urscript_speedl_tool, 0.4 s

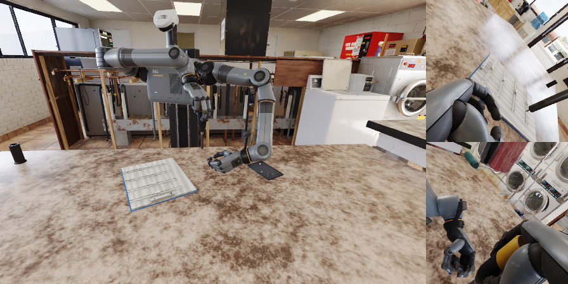R -40 211 775, 4 100 -2, 52 -3 -85, 27, tips 17 27 123, 26 70 125, 6 70 124, -14 42 56. L 4 395 766, -72 21 66, 58 -34 74, 0, tips 18 -34 108, 25 -58 109, 6 -44 74, -13 -40 66. Base. Camera 1245, 1 38 92, 100 -2 0

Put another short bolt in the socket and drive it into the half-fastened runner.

speedl(in_tool([-0.042, -0.029, 0.017, 0.00, 0.00, 0.00]), a=5) # right
rq_move(225) # right
set_thumb([0.000, 0.000, 0.000]) # right
set_index([0.000, 0.000, 0.000]) # right
set_middle([0.000, 0.000, 0.000]) # right
set_ring([0.000, 0.000, 0.000]) # right
speedl(in_tool([-0.031, 0.041, -0.041, -0.16, -1.08, 0.46]), a=5) # left
rq_move(252) # left
set_thumb([0.000, 0.000, 0.000]) # left
set_index([0.000, 0.000, 0.000]) # left
set_middle([0.000, 0.000, 0.000]) # left
set_ring([0.000, 0.000, 0.000]) # left
set_base([0.000, 0.000, 0.000])
